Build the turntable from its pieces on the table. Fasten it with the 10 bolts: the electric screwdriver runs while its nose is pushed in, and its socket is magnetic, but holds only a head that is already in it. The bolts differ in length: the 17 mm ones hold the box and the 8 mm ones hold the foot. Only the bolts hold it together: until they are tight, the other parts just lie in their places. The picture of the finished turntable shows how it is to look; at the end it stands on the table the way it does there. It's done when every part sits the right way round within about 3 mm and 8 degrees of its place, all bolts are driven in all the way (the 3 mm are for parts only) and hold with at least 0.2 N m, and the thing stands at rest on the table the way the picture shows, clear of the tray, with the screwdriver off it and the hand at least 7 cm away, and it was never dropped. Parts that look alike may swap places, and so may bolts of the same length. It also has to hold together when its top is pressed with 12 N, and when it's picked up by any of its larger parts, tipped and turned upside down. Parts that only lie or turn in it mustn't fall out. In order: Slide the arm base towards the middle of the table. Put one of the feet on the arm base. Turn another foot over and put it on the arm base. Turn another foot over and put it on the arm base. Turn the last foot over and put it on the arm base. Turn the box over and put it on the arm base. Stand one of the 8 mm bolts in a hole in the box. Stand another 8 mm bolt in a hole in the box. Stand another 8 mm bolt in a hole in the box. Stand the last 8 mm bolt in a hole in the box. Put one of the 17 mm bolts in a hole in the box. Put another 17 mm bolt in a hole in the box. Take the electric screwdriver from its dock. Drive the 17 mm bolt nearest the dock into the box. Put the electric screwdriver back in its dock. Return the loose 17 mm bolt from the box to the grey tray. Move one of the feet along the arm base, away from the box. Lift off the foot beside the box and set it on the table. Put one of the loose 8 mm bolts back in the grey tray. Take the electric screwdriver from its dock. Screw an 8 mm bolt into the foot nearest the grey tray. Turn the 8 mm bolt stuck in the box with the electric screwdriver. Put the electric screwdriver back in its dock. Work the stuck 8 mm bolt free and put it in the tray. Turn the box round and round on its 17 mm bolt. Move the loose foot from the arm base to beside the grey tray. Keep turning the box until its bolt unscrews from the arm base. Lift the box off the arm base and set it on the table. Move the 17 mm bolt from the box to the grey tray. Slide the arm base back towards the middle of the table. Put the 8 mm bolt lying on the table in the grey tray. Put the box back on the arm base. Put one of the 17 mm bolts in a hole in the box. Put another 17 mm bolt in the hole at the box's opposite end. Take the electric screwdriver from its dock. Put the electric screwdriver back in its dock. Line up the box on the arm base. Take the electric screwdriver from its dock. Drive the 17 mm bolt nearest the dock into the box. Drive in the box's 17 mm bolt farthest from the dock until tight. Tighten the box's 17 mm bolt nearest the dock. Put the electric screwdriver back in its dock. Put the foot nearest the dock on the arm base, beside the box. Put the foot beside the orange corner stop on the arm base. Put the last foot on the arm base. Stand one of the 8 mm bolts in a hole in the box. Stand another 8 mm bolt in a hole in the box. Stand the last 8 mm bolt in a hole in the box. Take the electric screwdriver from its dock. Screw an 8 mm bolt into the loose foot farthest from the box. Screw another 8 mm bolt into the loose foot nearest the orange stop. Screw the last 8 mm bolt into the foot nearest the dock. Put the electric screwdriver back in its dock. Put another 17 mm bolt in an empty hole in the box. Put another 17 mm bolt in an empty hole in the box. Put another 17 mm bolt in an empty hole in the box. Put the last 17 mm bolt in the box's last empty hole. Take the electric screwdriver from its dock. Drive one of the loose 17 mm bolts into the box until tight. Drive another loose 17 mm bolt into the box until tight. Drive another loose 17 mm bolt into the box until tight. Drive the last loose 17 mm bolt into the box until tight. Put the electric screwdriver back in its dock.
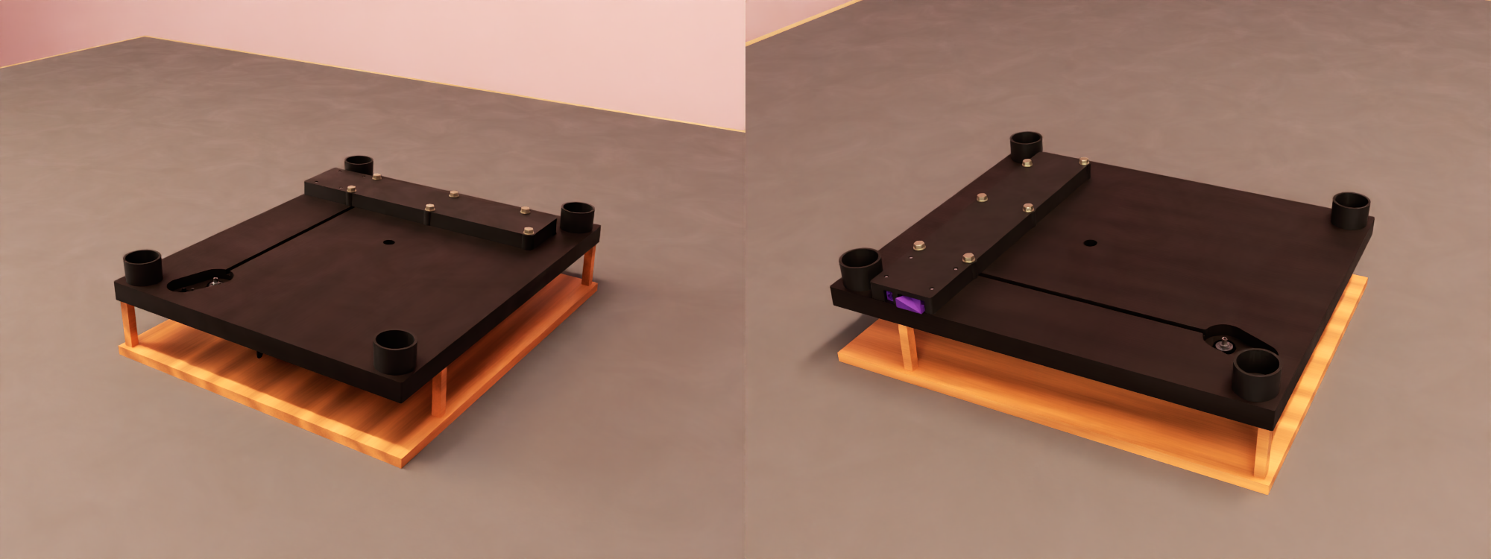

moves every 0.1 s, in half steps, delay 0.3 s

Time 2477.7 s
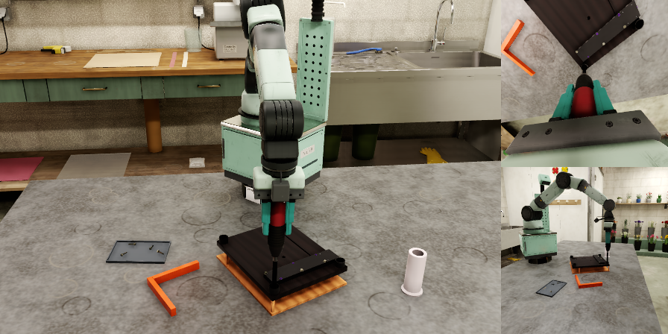C524 R519630459499600498600501506034e512533532

hold
hold
hold
hold
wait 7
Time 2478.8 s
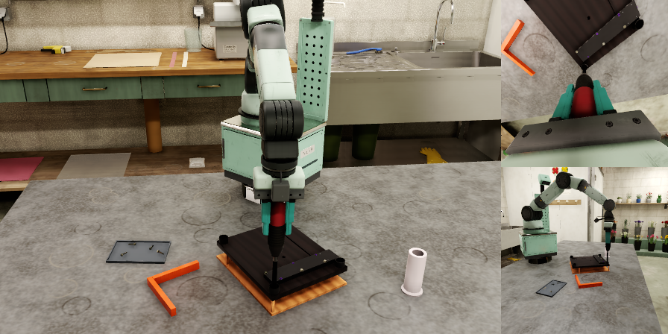C524 R519630459499600498600501506034e512533532

hold
hold
hold
hold
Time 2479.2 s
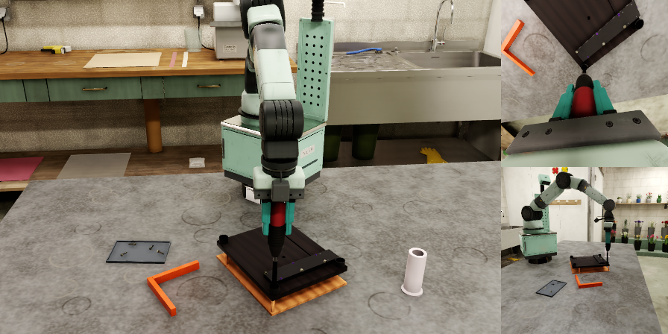C524 R519630459499600498600501506034e512533532

hold
hold
hold
hold
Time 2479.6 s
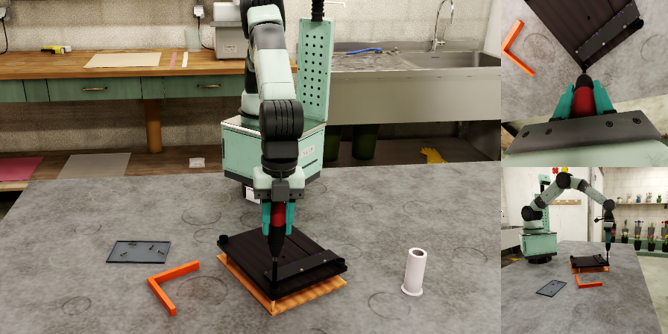C524 R519630459499600498600501506034e512533532

hold
hold
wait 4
R498502501
R498504501
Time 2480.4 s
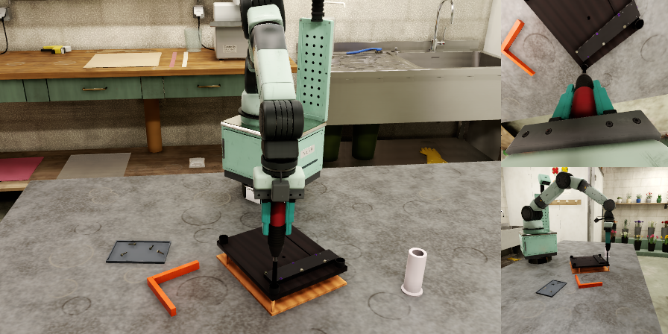C524 R519630459499600498600501506034e512533532

R498506501
hold
hold
hold
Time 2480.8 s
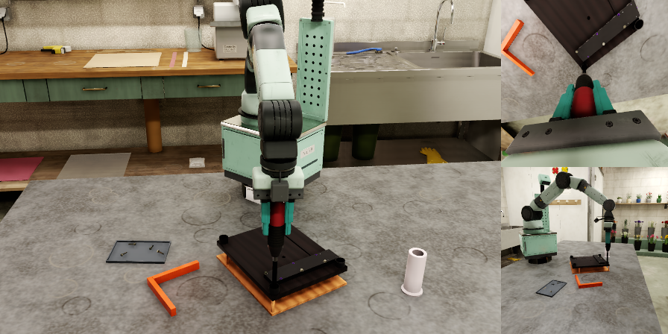C524 R518630459499600498600501506034e511533532

R500506500
hold
hold
hold
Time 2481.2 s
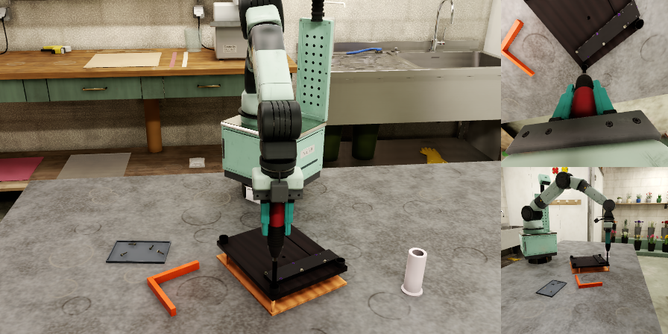C524 R518631459500600498600501506034e511533532

hold
hold
hold
hold
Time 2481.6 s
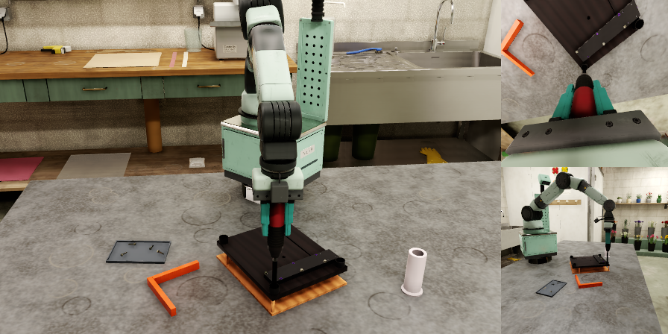C524 R518631459500600499600501506034e511534532

hold
hold
hold
hold
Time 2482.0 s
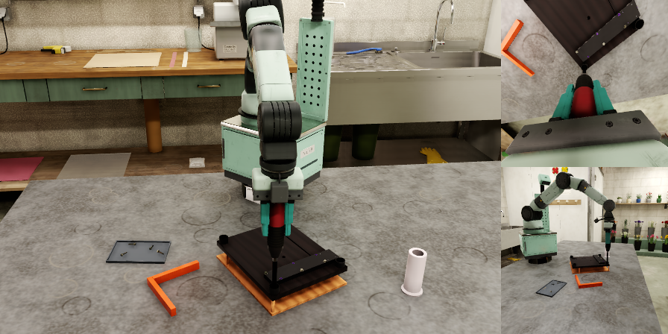C524 R518631459500600499600501506034e511534532

hold
hold
hold
hold
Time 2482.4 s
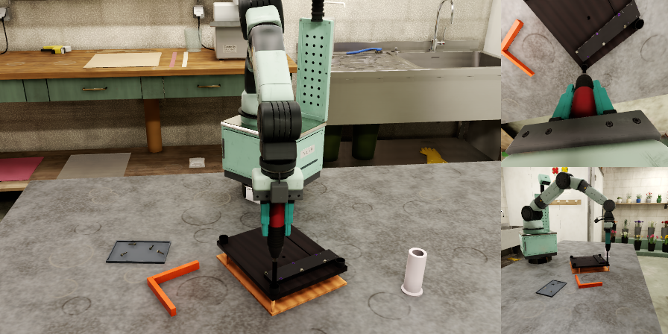C524 R518631459500600499600500506034e511534532

R500506500
hold
R501504502
hold
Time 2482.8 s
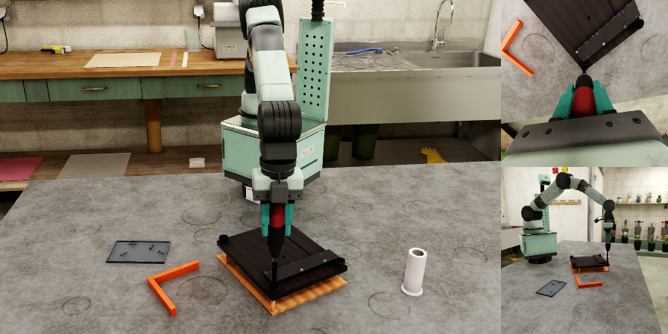C524 R518631459500600499600500506034e511534532

hold
R500506500
hold
hold
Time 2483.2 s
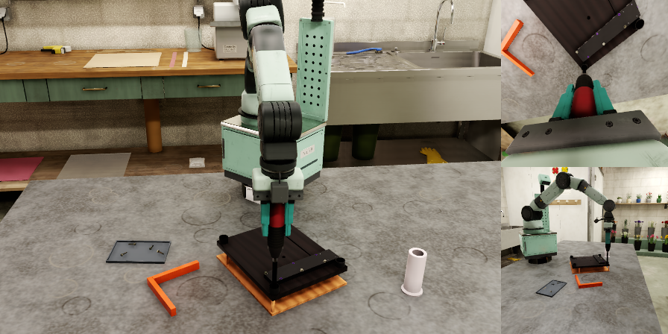C524 R518631459499600498600501506034e511533532

hold
hold
hold
hold
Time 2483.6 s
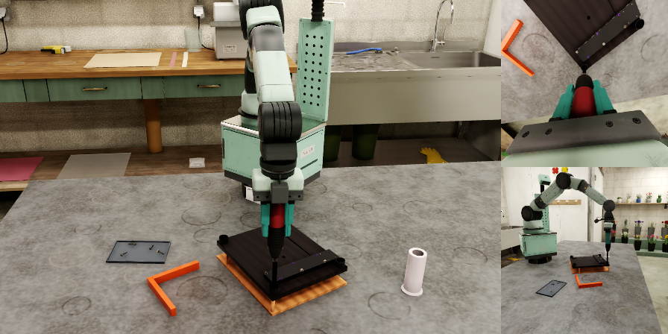C524 R518631459499600499600501506034e511534532

hold
hold
hold
hold
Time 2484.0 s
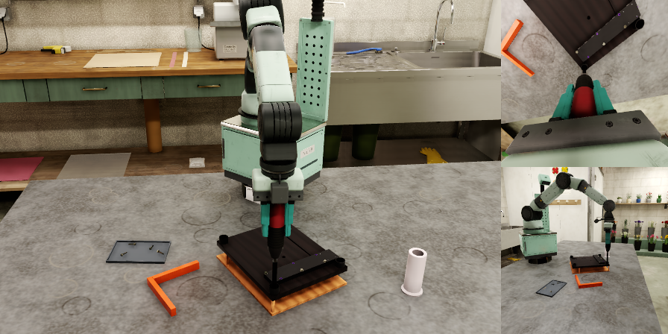C524 R518631459499600499600501506034e511534532

hold
hold
R500506500
hold
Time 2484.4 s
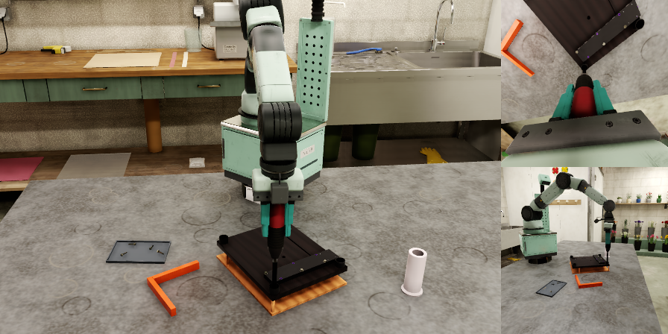C524 R518631459499600499600501506034e511534532

R500504500
hold
hold
hold
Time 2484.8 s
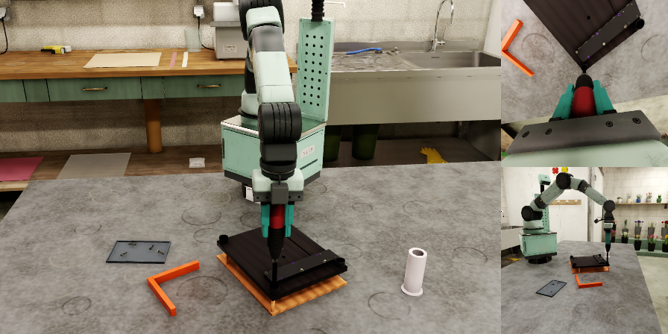C524 R518631459499600499600501506034e511534532

hold
hold
hold
hold
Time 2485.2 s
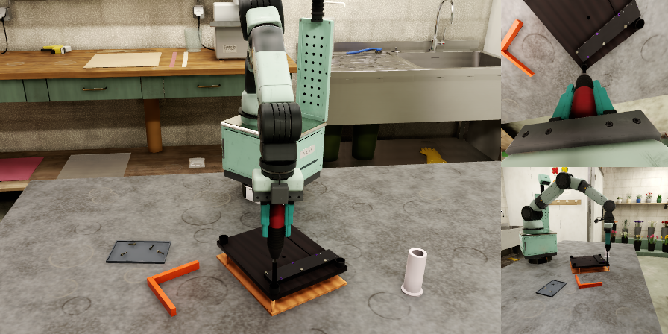C524 R518631459500600499600501506034e511534532

hold
hold
hold
hold
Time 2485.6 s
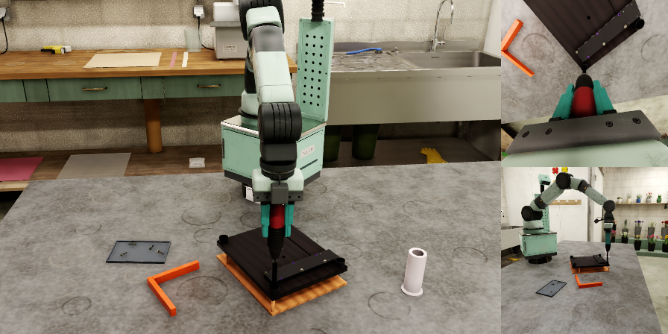C524 R518631459500600499600501506034e511534532

hold
hold
hold
hold
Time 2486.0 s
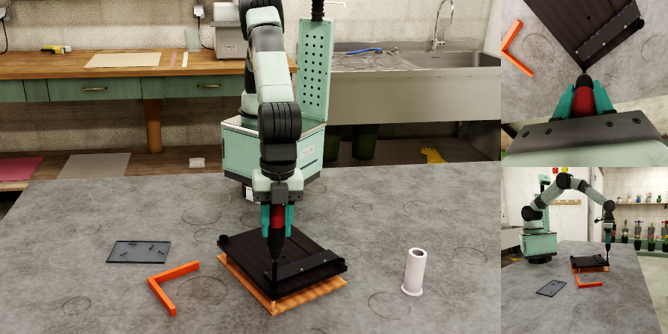C524 R518631459500600499600501506034e511534532

R501506502
hold
R500504500
hold
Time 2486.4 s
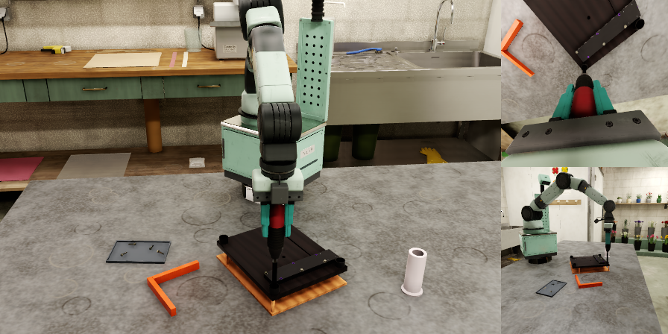C524 R518631459500600499600501506034e511534532

hold
hold
hold
hold
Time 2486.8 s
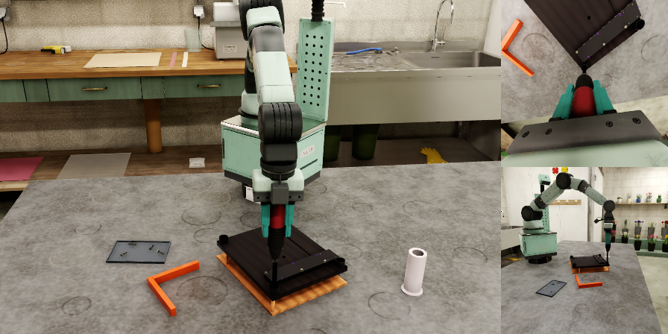C524 R518631459499600499600501506034e511534532

hold
R500506500
hold
hold
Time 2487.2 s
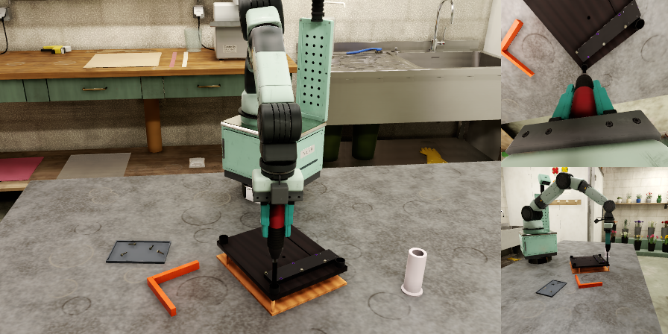C524 R518631459500600499600501506034e511534532

R500504500
hold
hold
hold
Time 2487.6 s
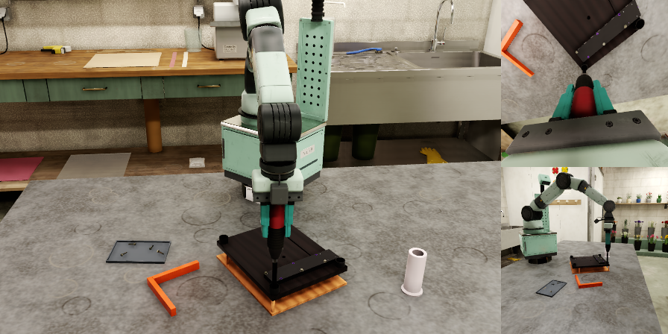C524 R518632459500600499600500506034e511534532

hold
hold
hold
hold
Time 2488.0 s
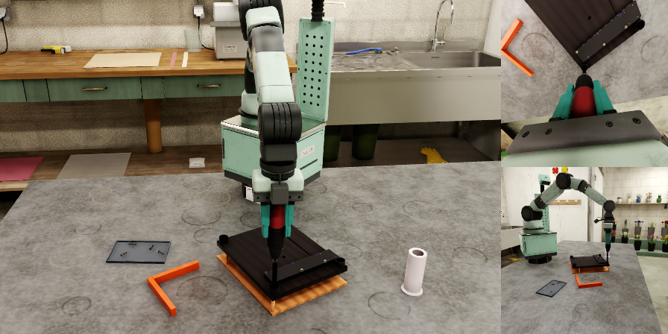C524 R518631459500600499600500506034e511534532

hold
hold
hold
hold
